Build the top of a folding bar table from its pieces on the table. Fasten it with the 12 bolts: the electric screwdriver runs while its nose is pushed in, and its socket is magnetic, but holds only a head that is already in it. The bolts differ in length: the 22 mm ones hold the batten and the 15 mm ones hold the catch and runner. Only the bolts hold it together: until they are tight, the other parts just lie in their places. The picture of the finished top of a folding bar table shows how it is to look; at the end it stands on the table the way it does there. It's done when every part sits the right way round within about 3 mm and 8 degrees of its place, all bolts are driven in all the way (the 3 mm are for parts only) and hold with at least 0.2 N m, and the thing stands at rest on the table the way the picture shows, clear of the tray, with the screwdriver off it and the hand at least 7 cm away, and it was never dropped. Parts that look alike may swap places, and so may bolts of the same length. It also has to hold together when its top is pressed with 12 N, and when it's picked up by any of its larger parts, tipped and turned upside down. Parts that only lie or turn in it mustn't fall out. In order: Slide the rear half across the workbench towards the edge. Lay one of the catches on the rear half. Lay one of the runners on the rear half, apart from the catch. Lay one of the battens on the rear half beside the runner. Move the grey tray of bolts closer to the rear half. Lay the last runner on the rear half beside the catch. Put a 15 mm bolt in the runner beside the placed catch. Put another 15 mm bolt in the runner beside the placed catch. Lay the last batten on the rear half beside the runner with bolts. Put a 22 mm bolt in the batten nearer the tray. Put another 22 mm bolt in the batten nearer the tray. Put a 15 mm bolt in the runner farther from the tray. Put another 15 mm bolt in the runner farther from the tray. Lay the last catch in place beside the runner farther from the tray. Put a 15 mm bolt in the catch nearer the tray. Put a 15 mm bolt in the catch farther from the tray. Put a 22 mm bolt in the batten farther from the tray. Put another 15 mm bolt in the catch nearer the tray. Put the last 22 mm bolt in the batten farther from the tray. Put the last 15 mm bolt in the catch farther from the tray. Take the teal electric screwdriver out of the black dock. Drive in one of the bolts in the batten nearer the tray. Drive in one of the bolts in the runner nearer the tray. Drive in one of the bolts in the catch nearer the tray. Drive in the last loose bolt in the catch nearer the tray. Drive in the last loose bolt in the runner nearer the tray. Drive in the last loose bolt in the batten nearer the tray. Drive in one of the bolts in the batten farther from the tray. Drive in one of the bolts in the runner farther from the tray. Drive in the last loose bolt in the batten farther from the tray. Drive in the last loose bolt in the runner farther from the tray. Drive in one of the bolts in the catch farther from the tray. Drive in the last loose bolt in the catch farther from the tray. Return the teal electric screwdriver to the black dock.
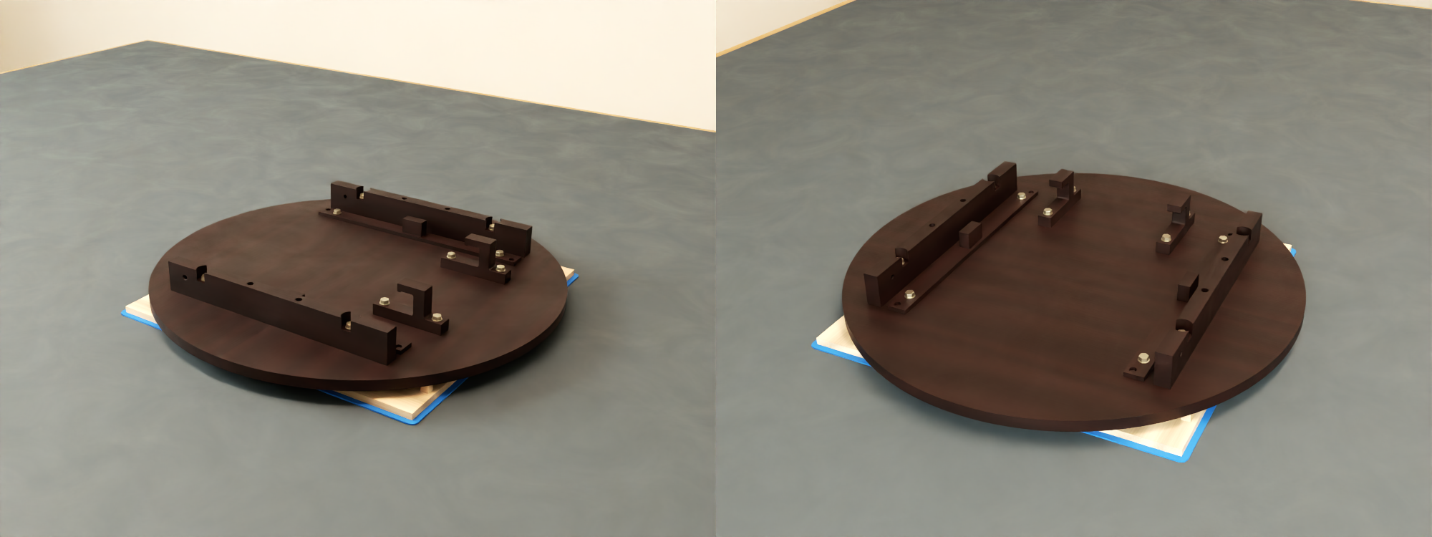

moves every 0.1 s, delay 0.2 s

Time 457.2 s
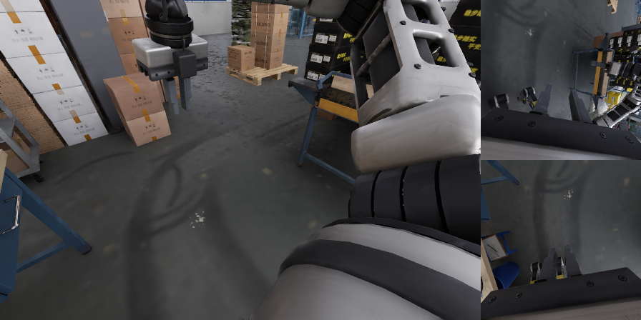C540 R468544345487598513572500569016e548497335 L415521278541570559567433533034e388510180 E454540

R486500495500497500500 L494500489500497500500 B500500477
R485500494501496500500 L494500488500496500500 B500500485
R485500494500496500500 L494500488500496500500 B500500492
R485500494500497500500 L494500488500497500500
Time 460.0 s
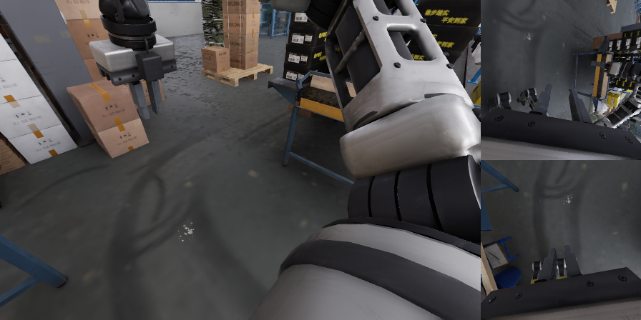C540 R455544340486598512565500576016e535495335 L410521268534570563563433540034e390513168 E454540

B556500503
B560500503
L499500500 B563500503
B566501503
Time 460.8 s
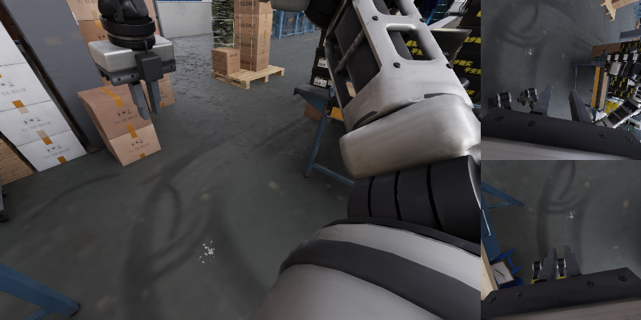C540 R455544340486598512564500576016e535495335 L410521268534570563563433540034e391513168 E454540

R499500500 B574500504
B574500504
B573500503
B572500503
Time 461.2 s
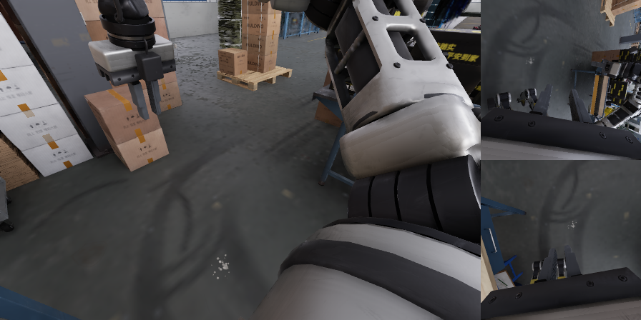C540 R455544340486598512564500577016e535495335 L410521268534570563563433540034e391513168 E454540

B571501503
L500499499 B569501503
B566500503
L500500500 B563500503
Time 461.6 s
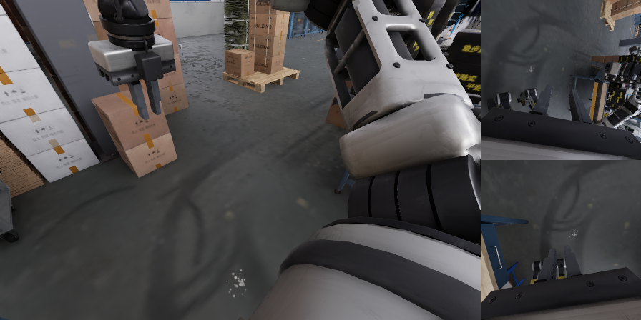C540 R455544340486598512564500577016e535495335 L410521268534570563563433540034e391513168 E454540

R501500500 B560500503
L500500500 B557500503
B552500503
R501500500 B548500502
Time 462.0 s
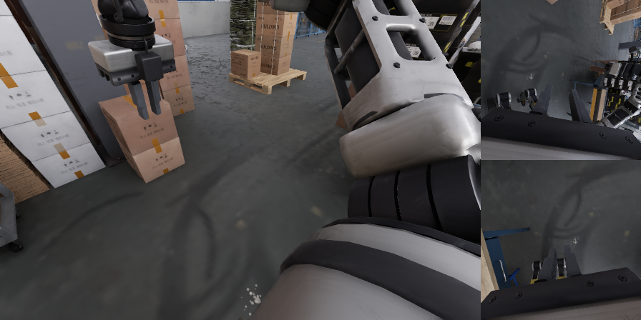C540 R455544340486598512564500577016e535495335 L410521268534570563563433540034e391513168 E454540

L501500500 B543500502
R501500500 B538500502
R501500500500501500500 B532500502
L501499499500501500500 B527500501
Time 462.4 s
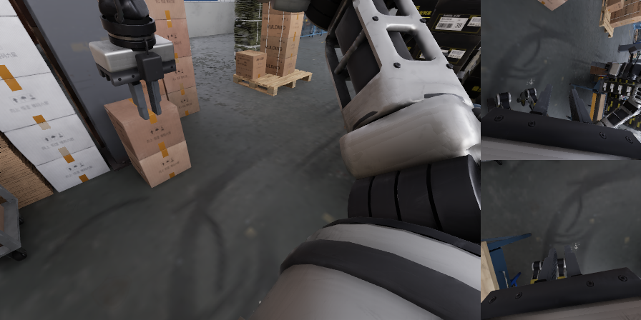C540 R455544340486598512564500577016e535495335 L410521268534570563563433540034e391513168 E454540

L501499500 B521500501
R501499500 B515500500
R502499500 L501500500 B509500500
B504500502
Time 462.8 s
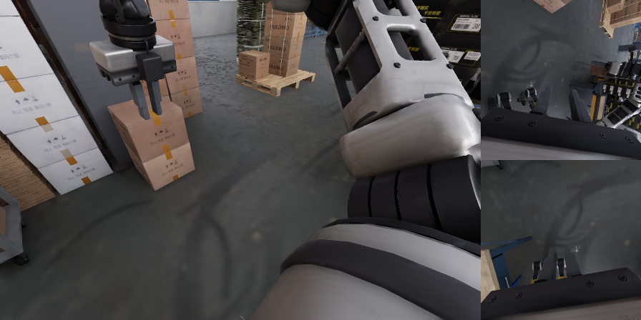C540 R456544340486598512565500576016e535495335 L410521268535570563563433540034e391513168 E454540

R497500498500499500500 L499500497500499500500 B500500510
R490500495500498500500 L496500491500497500500 B499500524
R481500491500496500500 L493499484500496500500 B500500540
R475500488500494500500 L491500479500494500500 B501500554
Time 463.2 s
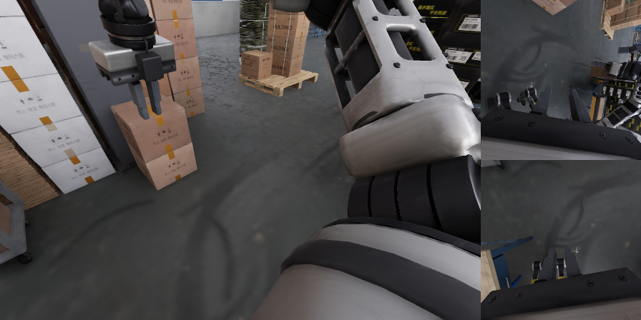C540 R454544339486598511564500577016e533495335 L409521267533570563562433541034e391514166 E454540

R475500487500494500500 L491501479500494500500 B501500564
R480500488501495500500 L493500482500495500500 B500500569
R487500491501496500500 L496499487500496500500 B500500569
R494500496 L499500494 B500500565
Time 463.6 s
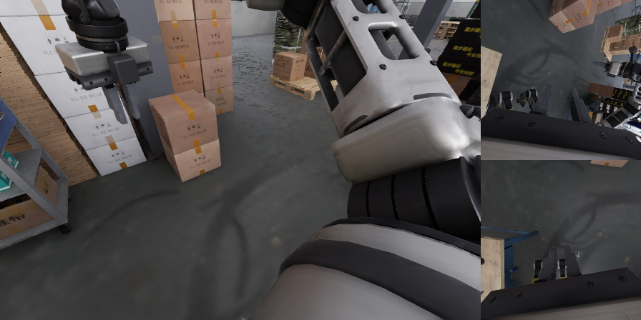C540 R444544334485598511557500582016e524495334 L406521258528570566558433546034e394517159 E454540

R501500501 L501500501500501500500 B500500557
R508500505500502501500 L503500508500503500500 B500500546
R516500509500504501500 L505500514500504500500 B500500532
R522500513499506500500 L507500519500505500500 B500500516
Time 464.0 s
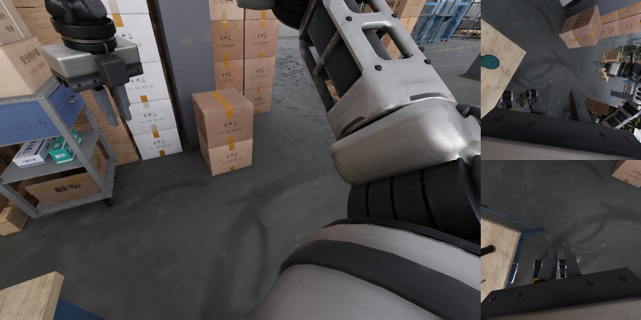C540 R444544334485598511557499583016e524495334 L406521258528569566559433545034e394518159 E454540

R525500514499506500500 L509500522500506500500
R523500512500505500500 L508500520500505500500
R516500507500504500500e515499500 L506500514500504500500
R508500503 L503500506
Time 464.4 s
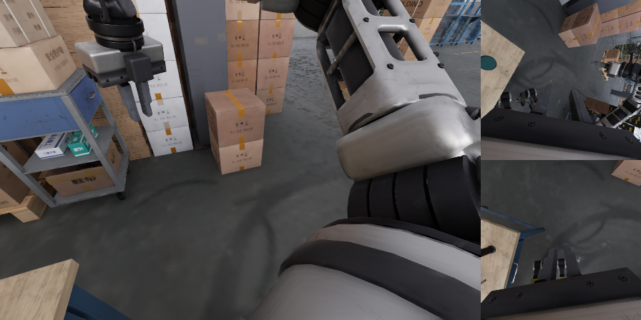C540 R453544339486598511563500578016e533496335 L409521266533570564562433541034e391515166 E454540

hold
R501500501 L500500501
L500500501
hold
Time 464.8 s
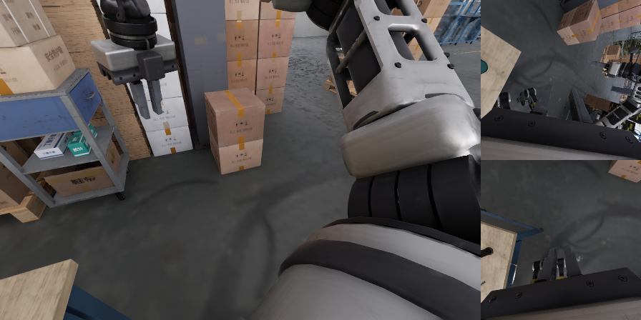C540 R456544340486598512564500576016e535495335 L410521268535570563563433540034e390514168 E454540

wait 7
E510500
E529500
E555500
E582500
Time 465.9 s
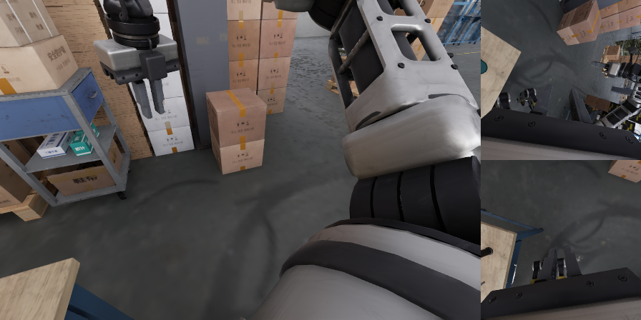C540 R460544342486598512567500574016e540495334 L412521272537570562564433537034e388514173 E456540

E608500
E631500
E649500
E663500
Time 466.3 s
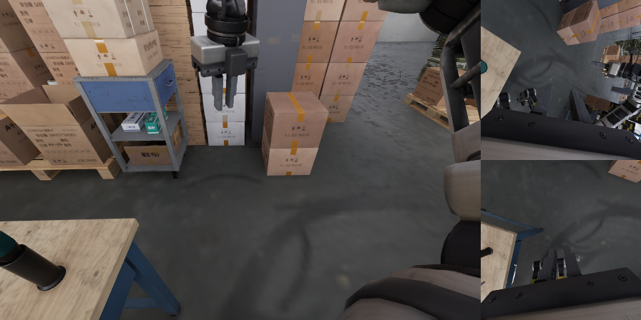C540 R509544348492598517592500540016e578495309 L437521304559570541574433508034e375514223 E480540

E671500
E673500
E669500
E660500
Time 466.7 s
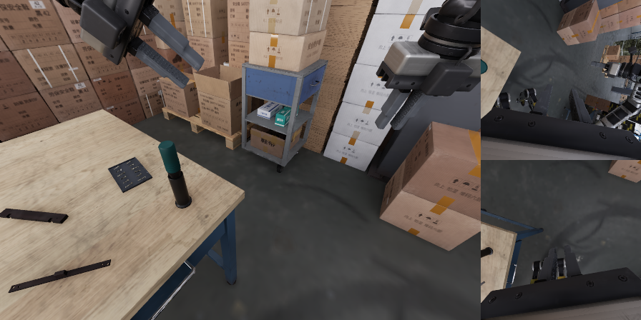C540 R586544312505598517595500470016e611495237 L502521327571570492561433457034e402514307 E522540

E646500
E626500
E602500
E575500
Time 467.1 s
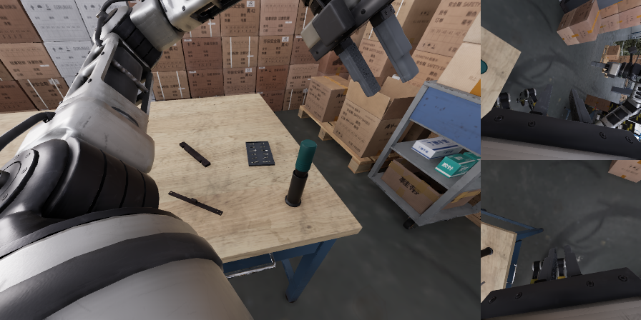C540 R618544242515598511557500418016e592495167 L561521305552570450522433429034e470514351 E560540

E546500
hold
hold
hold
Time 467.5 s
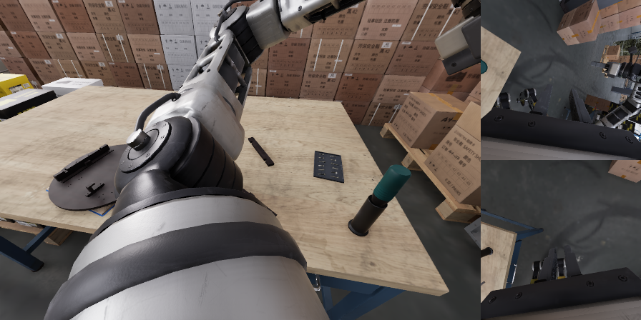C540 R618544211517598506533500406016e573495145 L578521287537570438503433426034e502514354 E575540

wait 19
L500499500
L501497501
L501494505500499501500
L500492512501498503500
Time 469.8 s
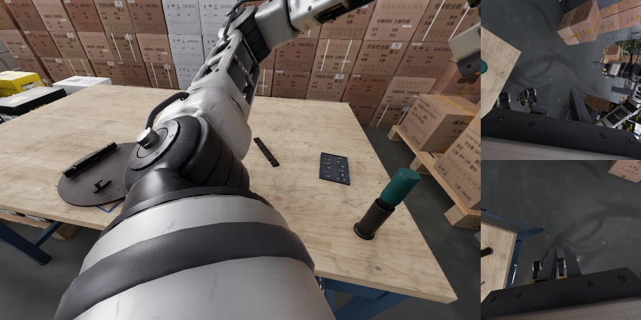C540 R617544210517598506533500405016e572495144 L579521286536570438502433426034e504514354 E575540

L500493521502497505500
L502501533503494507500
L504511543503492510540
L504517548503491511540
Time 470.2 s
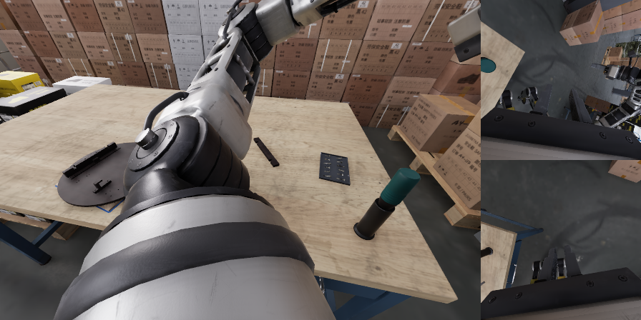C540 R617544210517598506533500405016e572495144 L579518293535573441508435425034e503513354 E575540

L504520550504491511540
L503524551505490511540
L503527550505489511500
L503528548505489511500e500501500
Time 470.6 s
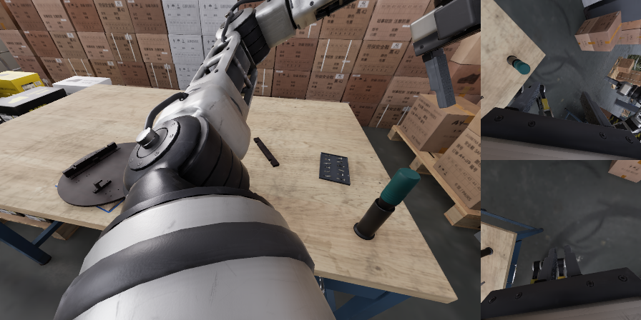C540 R617544210517598506533500405016e572495144 L581526314530581449529441424092e502515355 E575540

L504528546505490510500
L504528545506489510500
L504530545506489510500
L503531544506489509500
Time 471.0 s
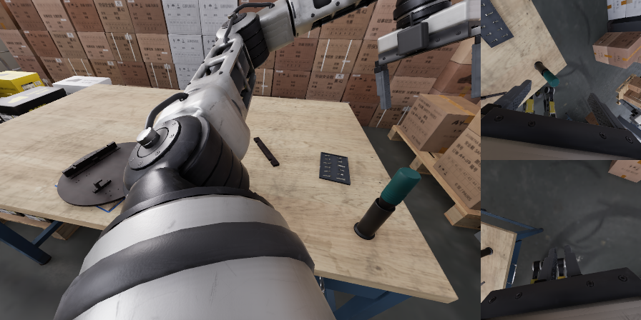C540 R617544210517598506533500405016e572495144 L583537335524588459549453427109e503516355 E575540

L503532544507488508500
L504535542507488508500
L505538539506488508500
L502543535507488508500
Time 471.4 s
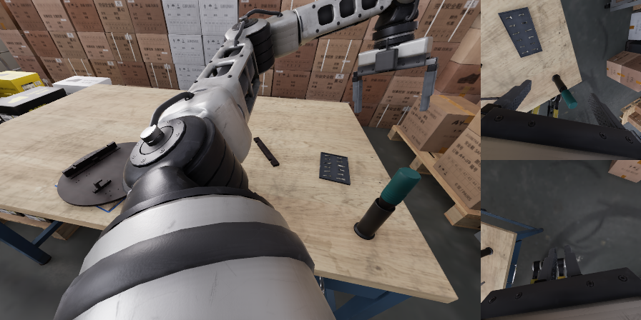C540 R617544210517598506533500405016e572495144 L584551354517594471567467433109e508518354 E575540

L500546531507488507500
L500548526507488507500e509508499
Re500499500 L501548522508488506500
L501548516508488506500e509512498
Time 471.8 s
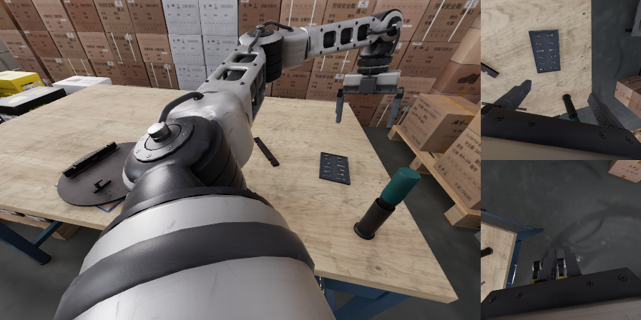C540 R617544210517598506533500405016e572495144 L585570369510598483581482444109e513523354 E575540

Re500503500 L499548512507488505500
L499543508507490504500e508510497
L499540506506492504500
L501530503504494502500
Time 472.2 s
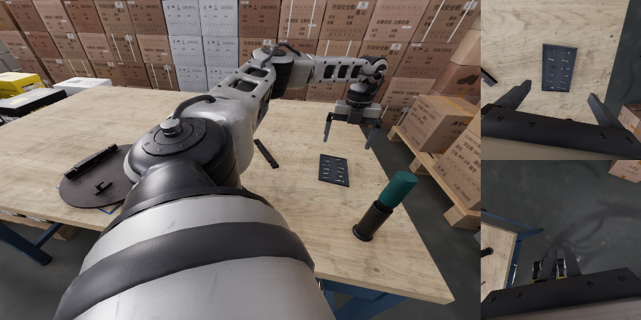C540 R617545210517598506532500405016e572496144 L585592375503600495591495458109e517529353 E575540

L499527501502496501500
L499519501
L500511501
L500504500
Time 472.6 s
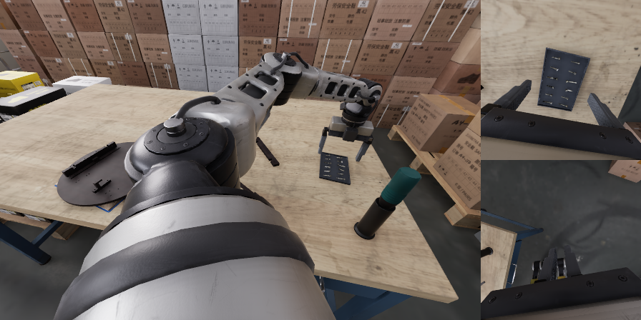C540 R617543210517598506533500405016e572495144 L585604376500600500594500465109e519532352 E575540

L500501500
hold
hold
hold
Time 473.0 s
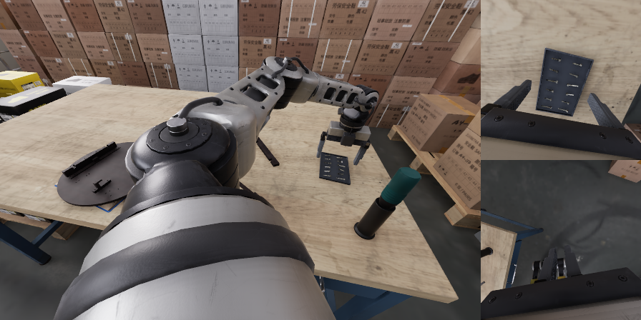C540 R617544210517598506533500405016e572495144 L585606377501600500594499465109e520533351 E575540

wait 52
L500501499
L499504498
L499507497500500501500
L499510496
L501512496
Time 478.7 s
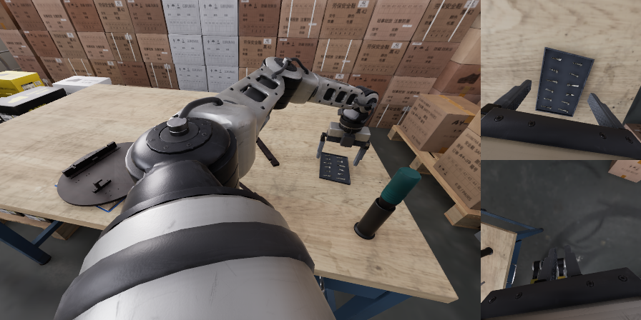C540 R617543210517598506533500405016e572495144 L585608376500600500594500465109e520533351 E575540

L501512499
L501510501
L501507501
L500505500
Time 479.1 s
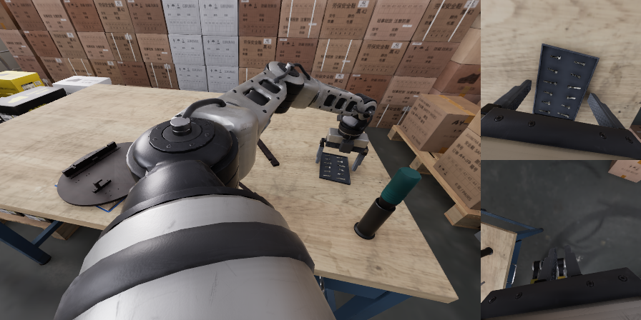C540 R617544210517598506533500405016e572495144 L585612375500600500594500465109e521535351 E575540

L500503500
L500501500
hold
L500500500500500501491
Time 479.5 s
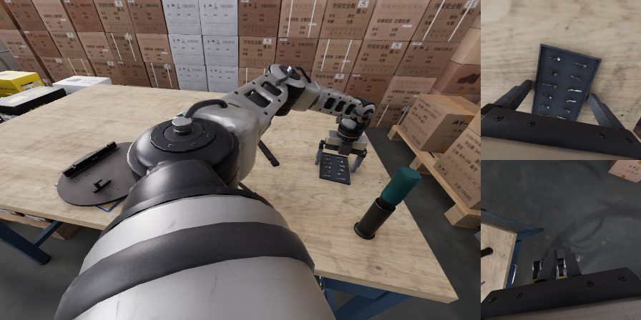C540 R617543210517598506533500405016e572495144 L585614375500600500594500465109e521536351 E575540

hold
hold
L500500500500500500491
hold
L500500500500500500491
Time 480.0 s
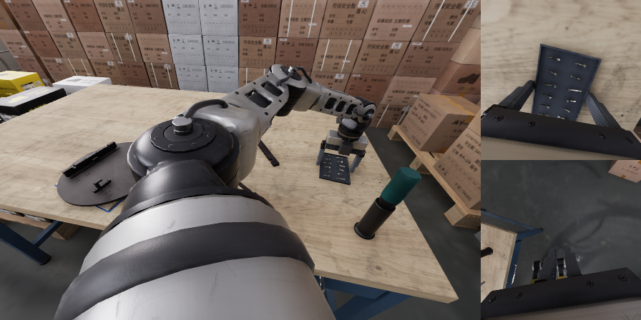C540 R617543210517598506533500405016e572495144 L585614375499600500594501465095e522536350 E575540

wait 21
L500499500
L500496500
L500489500
L500479499
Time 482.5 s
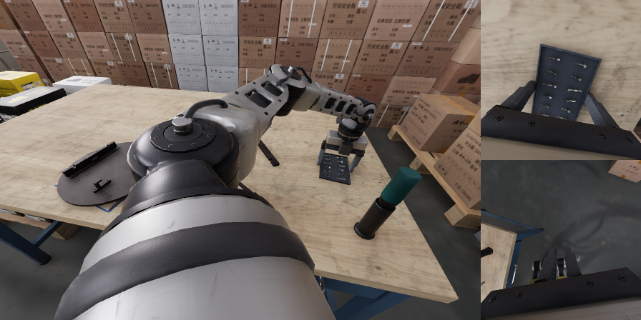C540 R617544210517598506533500405016e572495144 L585614375499600500594501465096e521536350 E575540

L499466498
L497461497
L494461494
L490465490
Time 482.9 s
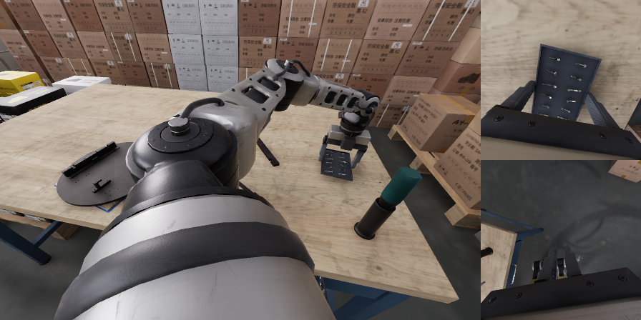C540 R617543210517598506533500405016e572495144 L584605375499600500594501465096e518531352 E575540

L488470487
L488477487
L490484489
L494490493
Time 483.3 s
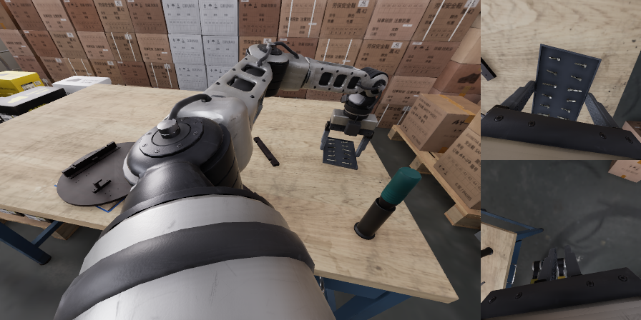C540 R617543210517598506533500405016e572495144 L580592371499600500594501465096e510526355 E575540

L497493496
hold
hold
hold
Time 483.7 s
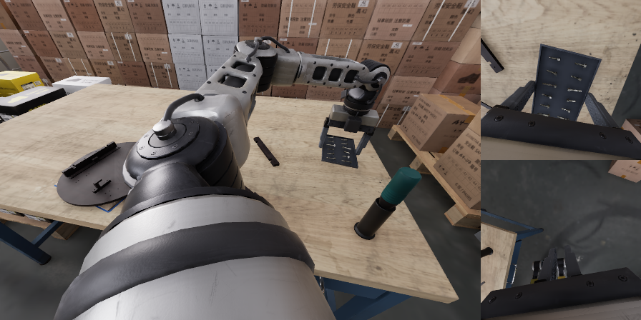C540 R617544210517598506533500405016e572495144 L577589368499600500594501465096e507526355 E575540

hold
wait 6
R500500501 L498497501 B500500505
R500500505500499500500 L494497503500499500500 B500500513
R500500511500497500500 L487497508500497500500 B500500523
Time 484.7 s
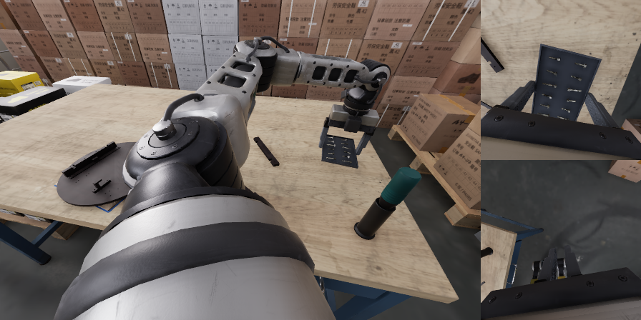C540 R617544210517598506533500405016e572495144 L577589368499600500594501465096e507526356 E575540

R501499515500496500500 L482497510500497500500 B500500531
R501500517500496500500 L480497510499497500500 B500500540
R501500517500496500500 L480496510499496500500 B500500547
R500500516500497500500 L481496510500496500500 B500500554
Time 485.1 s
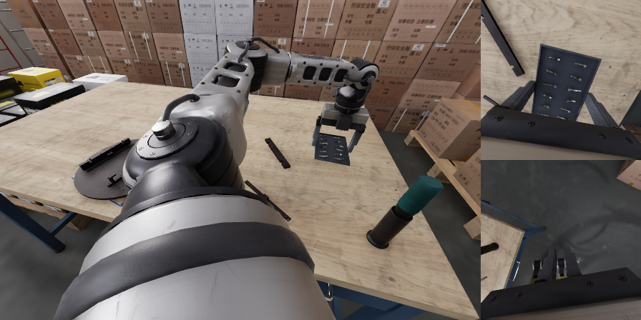C540 R618544216517598507537500407016e574495149 L571589372499600500595501469096e501527357 E575540

R500499515500497500500 L482496508500497500500 B500500561
R500499513500497499500 L483497507500497500500 B500500567
R500500512500497499500 L485497507500497500500 B500500571
R499500510501497500500 L487497505500497500500 B500500575
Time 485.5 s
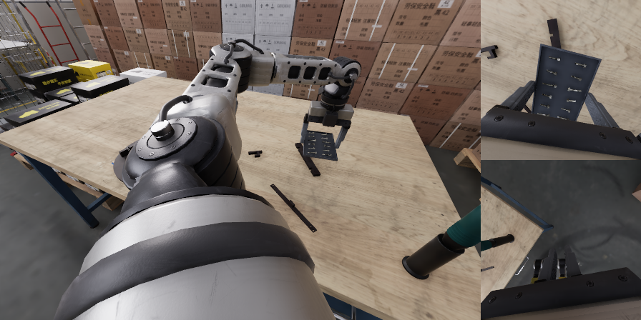C540 R618543223516598507542500409016e576494155 L563589376499600499597501474096e494528358 E575540

R499500509501498500500 L489497504500498500500 B500500578
R499500507500498500500 L490497503500498500500 B500500581
R500500505 L493496503 B500500582
R500499503 L495496502 B500500582
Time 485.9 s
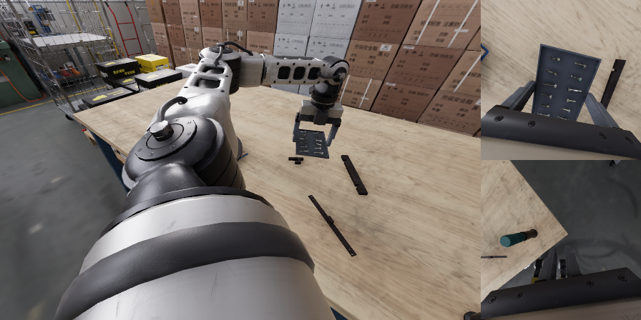C540 R618544227516598508545500411016e577494158 L558589378499600499597501478096e489529358 E575540

B500500580
R499500499 L500497499 B500500579
R500500497 L503497498 B500500576
R500500495 L505497497 B500500572
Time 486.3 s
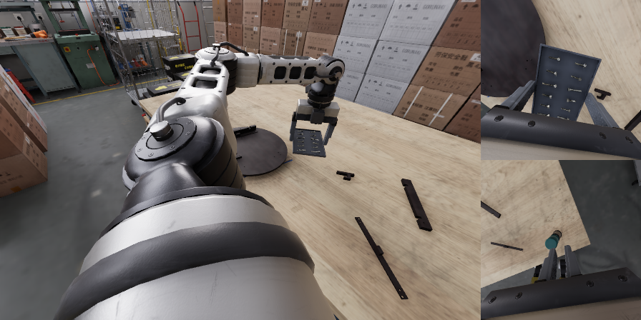C540 R618544228516598508545500411016e578494159 L557589379499600499598501478096e488529358 E575540

R500500492500501500500 L508496496501501500500 B500500567
R500500490500502500500e497496492 L510496495501502500500 B500500562
R500499489501503500500 L512497494500503500500 B500500556
R499499488501503500500 L514497493500503500500 B500500549
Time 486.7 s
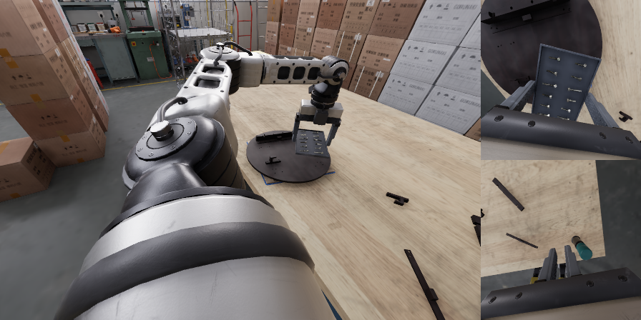C540 R619544225516598508544500410016e577494157 L560589378499600500597501477096e491528358 E575540

R500501486500503500500 L515497492500503500500 B500500541
R500500484500503499500 L518496490500503500500 B500500532
R499500483500504500500 L519496489500504500500 B500500524
R498500482500504500500 L519496489500504500500 B500500516
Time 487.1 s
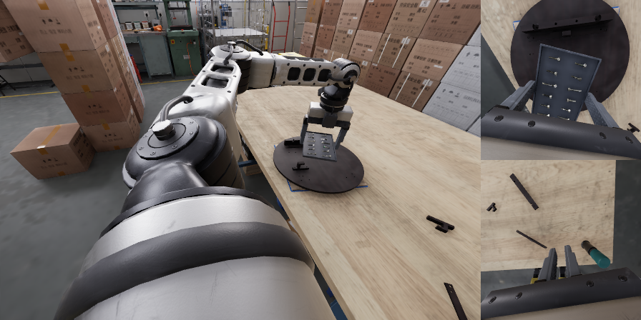C540 R618544220517598507540500408016e575495152 L566590374499600499596501472096e497528357 E575540

R498500482500504500500 L519496489500504500500
R498500483500504500500 L519496489500504499500e517495496
R499500485500503500500e495501490 L516496490500503499500
R499499490 L509496495
